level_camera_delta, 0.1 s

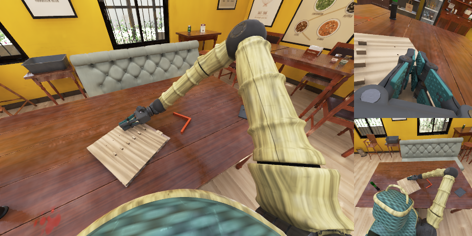R -297 488 450, -85 26 -46, -47 0 88, 6. Base. Camera 551, 0 69 72, 100 0 0

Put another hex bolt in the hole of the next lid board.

R500504499500500500494
